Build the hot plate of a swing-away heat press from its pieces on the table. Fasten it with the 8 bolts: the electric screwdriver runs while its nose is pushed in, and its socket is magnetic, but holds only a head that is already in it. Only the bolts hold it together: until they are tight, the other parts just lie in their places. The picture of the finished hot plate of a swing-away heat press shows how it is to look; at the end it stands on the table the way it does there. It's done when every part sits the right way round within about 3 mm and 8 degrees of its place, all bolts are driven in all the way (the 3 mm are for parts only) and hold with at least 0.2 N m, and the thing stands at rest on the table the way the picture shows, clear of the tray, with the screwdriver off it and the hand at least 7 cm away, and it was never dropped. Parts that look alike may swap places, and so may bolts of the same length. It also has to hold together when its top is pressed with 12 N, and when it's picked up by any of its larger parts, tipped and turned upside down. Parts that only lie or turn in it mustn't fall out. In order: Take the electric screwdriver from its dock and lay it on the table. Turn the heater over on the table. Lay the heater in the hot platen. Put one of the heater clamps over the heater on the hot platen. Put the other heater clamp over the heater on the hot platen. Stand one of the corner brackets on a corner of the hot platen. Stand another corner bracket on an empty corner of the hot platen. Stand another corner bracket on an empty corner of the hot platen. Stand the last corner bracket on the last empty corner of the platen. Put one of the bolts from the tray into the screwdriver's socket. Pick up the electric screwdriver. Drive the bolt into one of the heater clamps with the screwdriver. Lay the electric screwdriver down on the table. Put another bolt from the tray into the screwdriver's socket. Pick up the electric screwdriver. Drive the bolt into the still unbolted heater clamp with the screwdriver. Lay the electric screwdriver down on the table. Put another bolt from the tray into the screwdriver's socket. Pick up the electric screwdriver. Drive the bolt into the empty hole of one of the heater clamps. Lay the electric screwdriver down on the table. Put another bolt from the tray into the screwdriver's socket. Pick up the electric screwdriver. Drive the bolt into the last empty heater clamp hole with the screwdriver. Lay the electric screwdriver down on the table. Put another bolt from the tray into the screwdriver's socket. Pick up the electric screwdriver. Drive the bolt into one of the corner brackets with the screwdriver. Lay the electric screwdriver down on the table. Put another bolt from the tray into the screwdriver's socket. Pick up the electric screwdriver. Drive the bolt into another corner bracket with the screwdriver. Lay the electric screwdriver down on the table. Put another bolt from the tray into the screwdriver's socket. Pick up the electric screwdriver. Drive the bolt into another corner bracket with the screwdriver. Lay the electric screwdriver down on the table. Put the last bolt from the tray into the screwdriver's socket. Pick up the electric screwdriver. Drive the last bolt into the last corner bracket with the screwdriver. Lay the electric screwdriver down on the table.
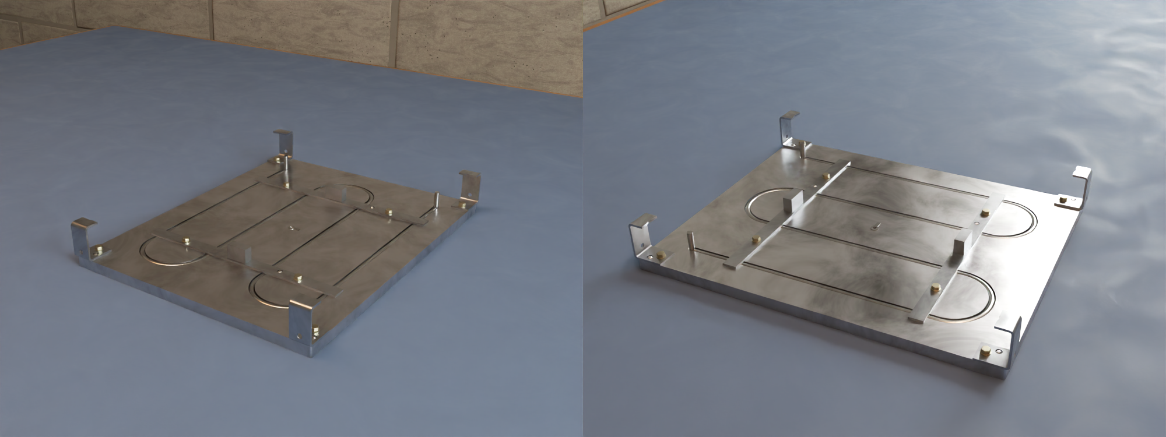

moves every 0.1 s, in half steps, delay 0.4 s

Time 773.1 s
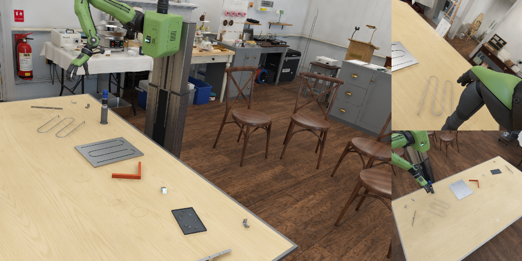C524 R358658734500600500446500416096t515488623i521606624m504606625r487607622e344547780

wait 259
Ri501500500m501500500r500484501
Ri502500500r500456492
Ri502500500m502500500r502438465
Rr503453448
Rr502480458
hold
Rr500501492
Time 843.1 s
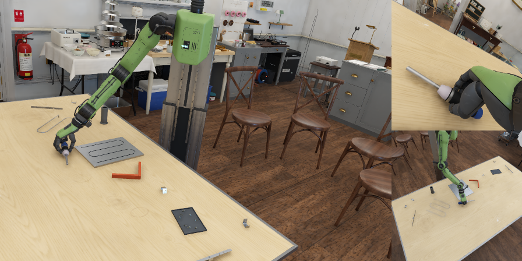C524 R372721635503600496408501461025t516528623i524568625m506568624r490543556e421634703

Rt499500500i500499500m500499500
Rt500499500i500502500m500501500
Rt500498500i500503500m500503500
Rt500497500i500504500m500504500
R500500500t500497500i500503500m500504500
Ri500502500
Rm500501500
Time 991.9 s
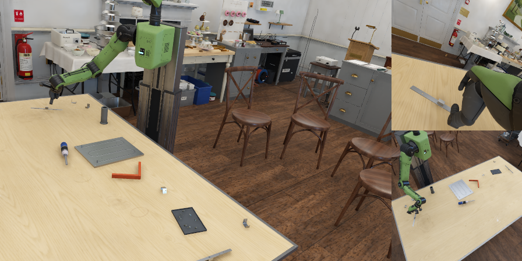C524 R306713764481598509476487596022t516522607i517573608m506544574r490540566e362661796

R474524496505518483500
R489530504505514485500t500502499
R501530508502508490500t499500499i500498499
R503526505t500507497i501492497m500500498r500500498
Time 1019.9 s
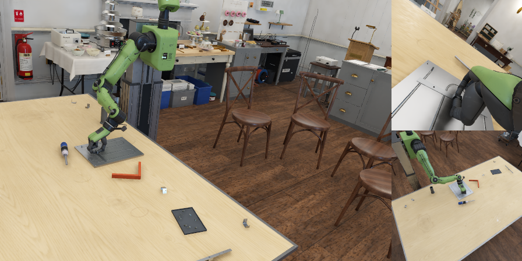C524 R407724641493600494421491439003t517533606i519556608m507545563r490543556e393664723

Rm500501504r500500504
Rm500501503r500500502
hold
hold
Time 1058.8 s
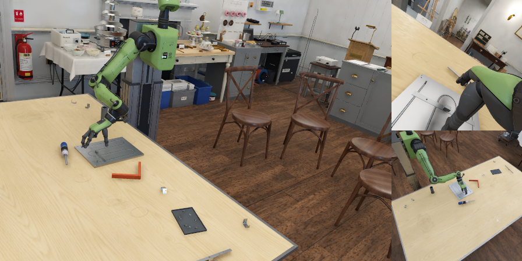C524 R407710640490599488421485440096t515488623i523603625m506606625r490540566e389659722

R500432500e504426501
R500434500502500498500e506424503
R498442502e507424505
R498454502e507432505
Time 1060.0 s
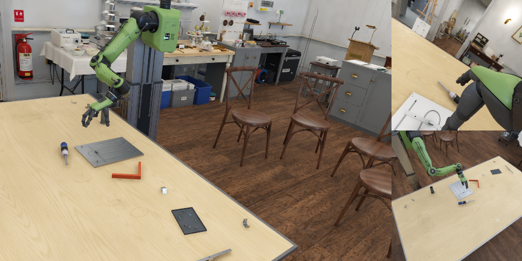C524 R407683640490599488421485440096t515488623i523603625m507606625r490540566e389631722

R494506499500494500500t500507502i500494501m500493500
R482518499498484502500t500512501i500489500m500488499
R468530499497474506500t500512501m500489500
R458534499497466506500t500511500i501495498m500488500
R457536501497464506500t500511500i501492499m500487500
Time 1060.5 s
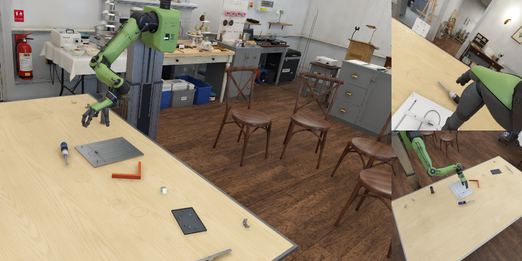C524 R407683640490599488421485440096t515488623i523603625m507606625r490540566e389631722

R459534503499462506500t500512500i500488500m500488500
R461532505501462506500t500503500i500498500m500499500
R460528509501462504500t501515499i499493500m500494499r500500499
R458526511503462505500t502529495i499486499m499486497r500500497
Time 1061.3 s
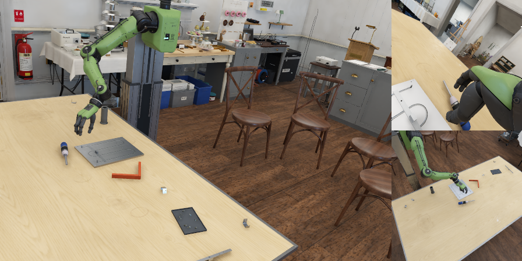C524 R391696641489598482459479411050t515517624i523581625m506581625r490540565e374622729

R458514529510464502500
R455512535510464500500i500501500
R455512537510464500500
R452512544512464500500
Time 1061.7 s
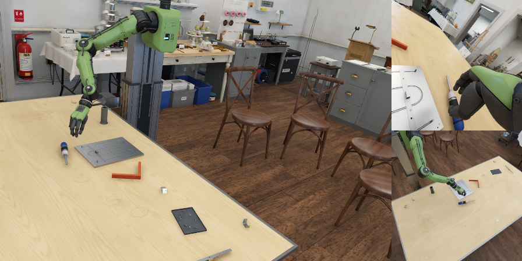C524 R382701645491598483484482403044t515519624i524578625m506578625r490540566e367614730

R450508552513464498500
R445506562515466496500
R441504571517468495500
R437504581517470493500
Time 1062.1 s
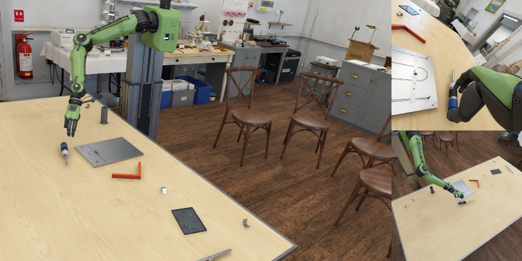C524 R373704652494599489511490401050t515514624i524579625m506579625r490540566e363606731

R436504586516474491500
R439504593514482490500
R445506594512488492500
R455504586509492493500
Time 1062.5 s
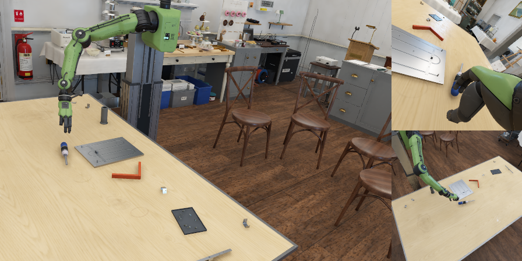C524 R361705666498600499534499406050t515514624i524579625m506579625r490541566e360601732

R468504568507496495500
R480502543505498497500
R490502521
hold
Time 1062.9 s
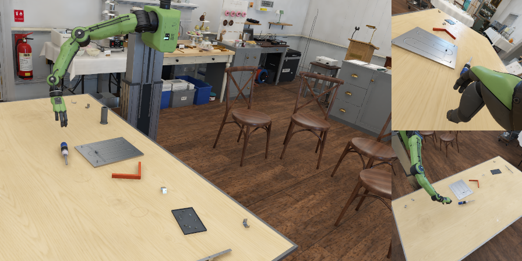C524 R349706685505600508546505411050t515514624i524579625m506579625r490541566e358601737

hold
hold
hold
hold
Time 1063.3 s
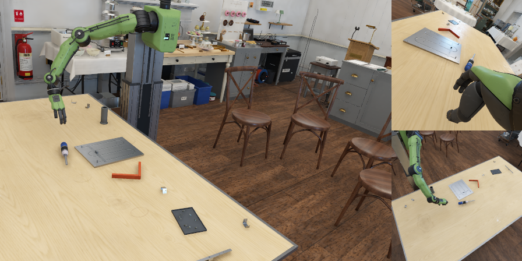C524 R346707693507599511547506412050t515514624i524579625m506579625r490541566e357602742

B503500500
B508500501
R502498498 B513500501
R505500497 B518500501
R505500497 B523500502
B527500502
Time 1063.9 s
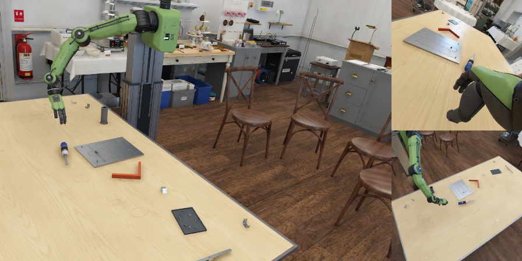C524 R346707693506599511547506412050t515514624i524579625m506579625r490541566e357602741

R504498499 B531500503
B536500503
R502498498 B540500504
R503498496 B544500504
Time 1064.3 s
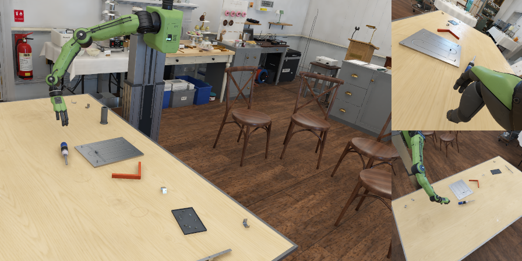C524 R351707687506599511548506412050t515514624i524579625m506579625r490541566e361601735

B548500504
R504500499 B552500504
B555500505
R504498499500498500500 B559500506
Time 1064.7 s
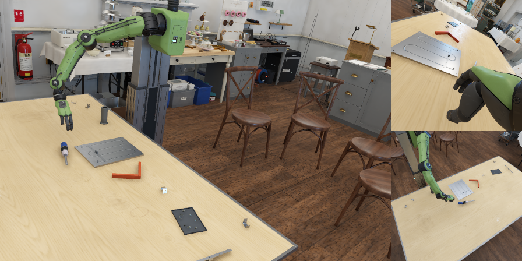C524 R361707675507599511548506413050t515514624i524579625m506579625r490540566e371601723

R502498498 B562500506
B565500506
R502500498 B567500506
R502500498 B570501506
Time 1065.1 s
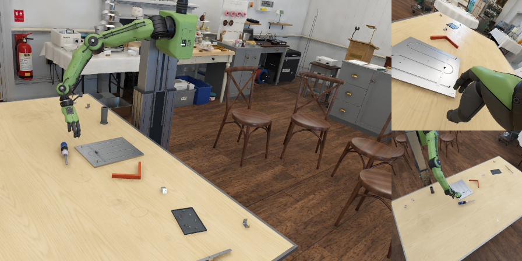C524 R377707657506599511549506413050t515514624i524579625m506579625r490541566e386601706

B572501506
B574500505
R500500502 B576500505
R500500500 B577501507
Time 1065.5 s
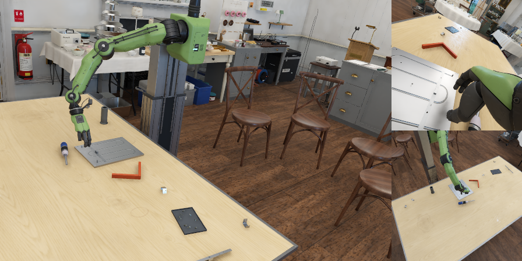C524 R396707635506599511552506415050t515514624i524579625m506579625r490541566e404601684

R502500498 B577501508
B578501506
R500500502 B578500505
B578500505
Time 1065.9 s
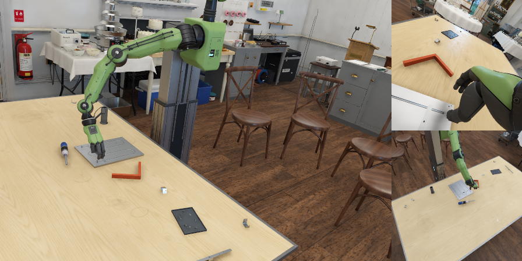C524 R419707610506599511553506415050t515514624i524579625m506579625r490541566e426601659

B579500506
R502498498 B578501508
R505498497 B578501508
B576501506
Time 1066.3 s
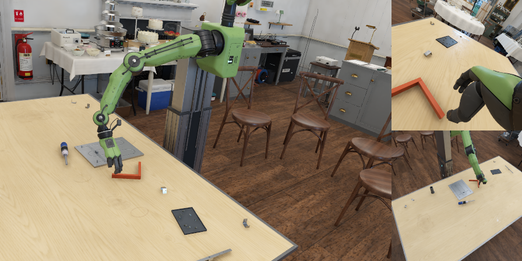C524 R443707584506599511555506417050t515514624i524579625m506579625r490541566e449601633

R497500504 B575500505
B573500505
B571500506
B568501507
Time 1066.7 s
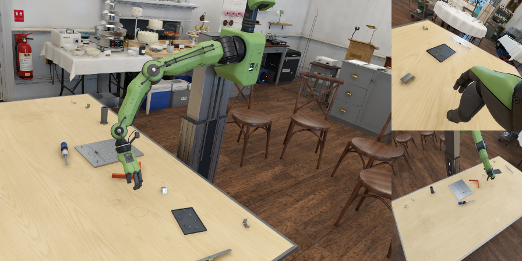C524 R469707558505599512557506418050t515514624i524579625m506579625r490541566e473601607

R502500498 B566501506
R500500500 B564500505
R497500504 B561500503
R495500505 B558500505
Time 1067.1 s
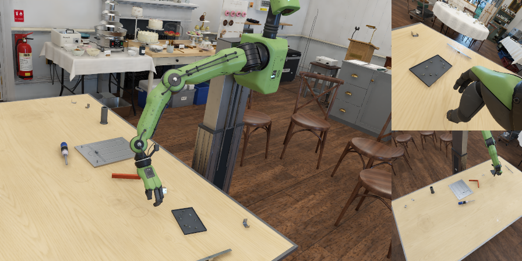C524 R492707535505599512558506419050t515514624i524579625m506579625r490541566e496601585

R498500502 B554500505
B550500504
B546500504
B543500504
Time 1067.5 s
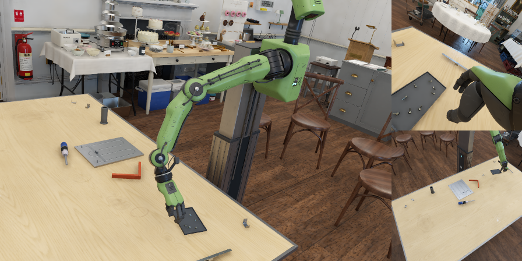C524 R513707515505599512559507419050t515514624i524579625m506579625r490540566e516601565

B539500504
B534500504
R498500502 B529500503
B525500502
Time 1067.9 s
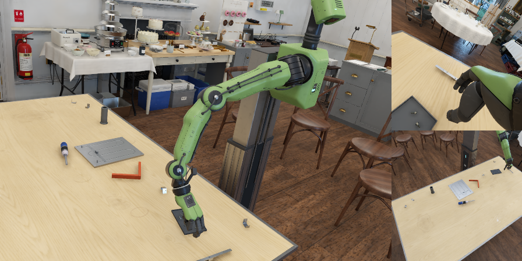C524 R530707499505599512560507420050t515514624i524579625m506579625r490541566e533601549

R495500503500502500500 B521500502
R497500504 B516500501
R497500504 B511500501
B506500500
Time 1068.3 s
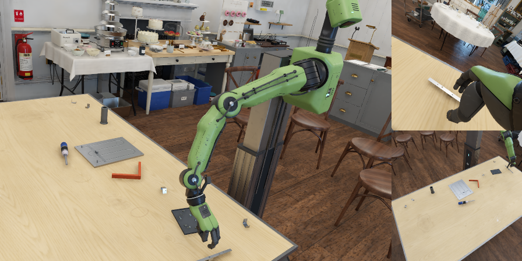C524 R542707488505599512561507421050t515514624i524579625m506579625r490541566e544601538

R495500503
hold
hold
hold
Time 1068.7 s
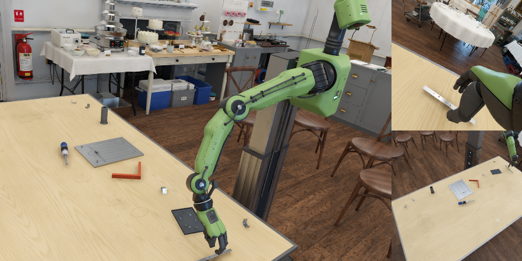C524 R547707484505599512560507421050t515514624i524579625m506579625r490540566e550601533

hold
hold
hold
hold
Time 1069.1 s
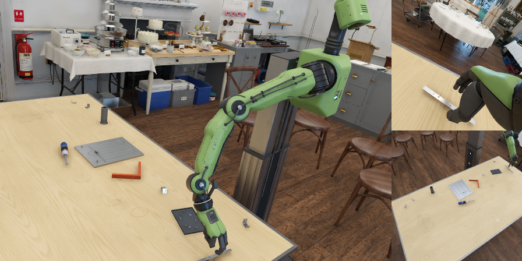C524 R547707484505599512560507421050t515514624i524579625m506579625r490541566e550601533

hold
hold
hold
hold
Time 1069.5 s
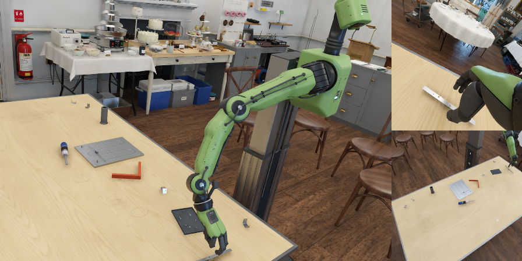C524 R547707484505599512560507420050t515514624i524579625m506579625r490541566e550601533

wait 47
R500502502
R497508504498502502500
R493516507496504501500
R490526510491506503500
R490534512489506504500
R494538511489506506500
R497536508491506505500
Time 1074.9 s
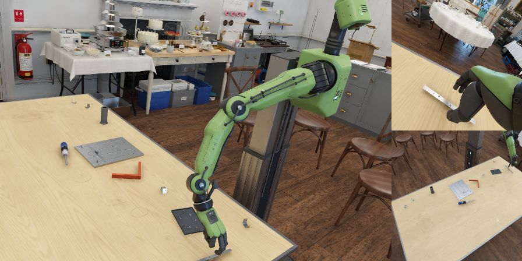C524 R547708484504599511560506420050t515514624i524579625m506579625r490541566e550602534

R499530504491506503500
R502524500493506503500
R504518501
R504512499498502502500
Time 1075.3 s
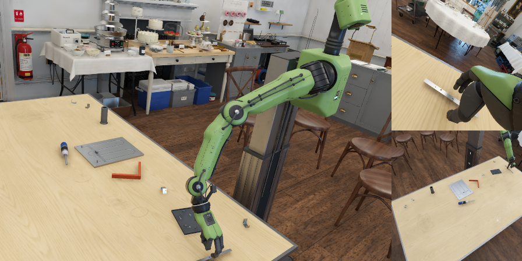C524 R545714486502600504556503417050t515514624i524579625m506579625r490541566e551609539

hold
R500502500
R500500500500500500500
hold
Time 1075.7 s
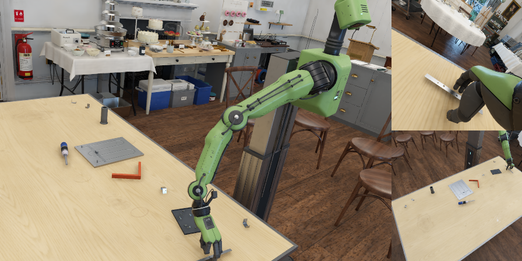C524 R545719486500600500553500415050t515514624i524579625m506579625r490541566e553614541

hold
R500500500
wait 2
R497500504
R497500506
R495498507
R495498507
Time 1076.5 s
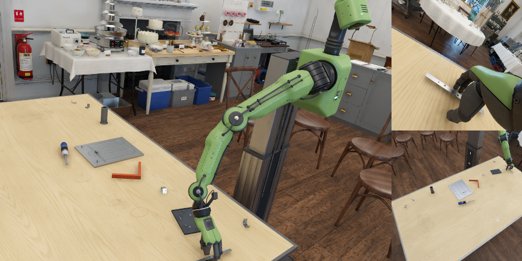C524 R545720486500600499553499415050t515514624i524579625m506579625r490541566e554615541

R494498509
R496500510500500500500
R497500508
R495500507502498498500
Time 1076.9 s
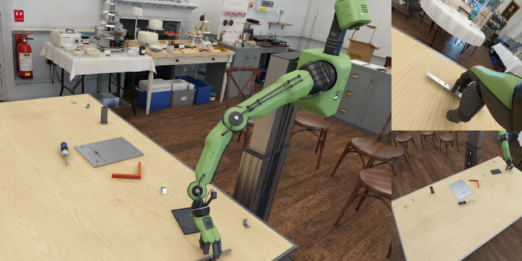C524 R544720487500600499553500415050t515514624i524579625m506579625r490541566e554615542

hold
hold
hold
hold
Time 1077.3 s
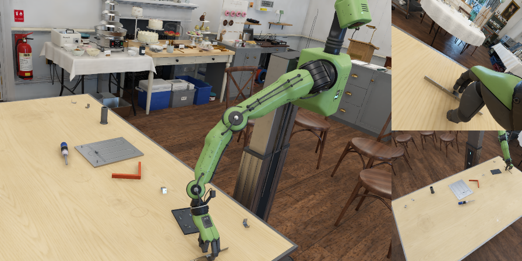C524 R543720489500600499553499415050t515514624i524579625m506579625r490541566e554615543

hold
hold
hold
hold
R500496500
